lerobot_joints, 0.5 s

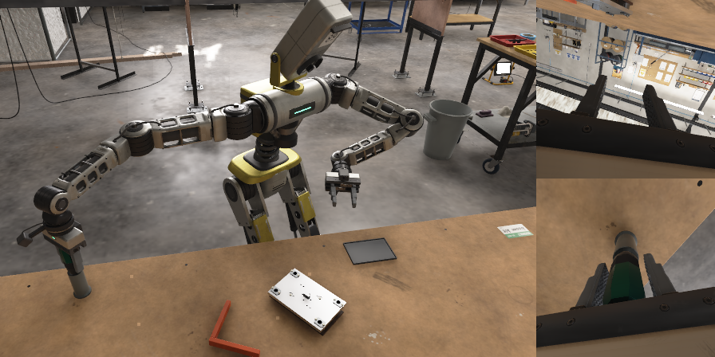R joints 93 115 -102 49 95 -81 6, 38 -776 119, 1 -3 -100, -96 -29 0, 49. L joints 74 30 -123 131 -40 -66 -72, 362 -43 160, 70 -70 -12, 71 71 0, 50. Torso joints 381. Base. Camera 944 -883 925, -62 55 -57, 65 76 2
{"right_j1.pos": 92.9, "right_j2.pos": 115.3, "right_j3.pos": -101.7, "right_j4.pos": 49.0, "right_j5.pos": 94.8, "right_j6.pos": -80.8, "right_j7.pos": 6.5, "right_grip.pos": 44, "left_j1.pos": 74.2, "left_j2.pos": 30.1, "left_j3.pos": -123.0, "left_j4.pos": 131.0, "left_j5.pos": -40.3, "left_j6.pos": -66.1, "left_j7.pos": -72.2, "left_grip.pos": 46, "t1.pos": 380.6, "forward.pos": 0.0, "left.pos": 0.0, "turn_left.pos": 0.0}

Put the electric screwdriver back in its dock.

{"right_j1.pos": 91.1, "right_j2.pos": 115.6, "right_j3.pos": -98.3, "right_j4.pos": 49.6, "right_j5.pos": 94.2, "right_j6.pos": -82.5, "right_j7.pos": 6.8, "right_grip.pos": 56, "left_j1.pos": 74.2, "left_j2.pos": 30.1, "left_j3.pos": -123.0, "left_j4.pos": 131.0, "left_j5.pos": -40.3, "left_j6.pos": -66.1, "left_j7.pos": -72.2, "left_grip.pos": 46, "t1.pos": 380.6, "forward.pos": 0.0, "left.pos": 0.0, "turn_left.pos": 0.0}
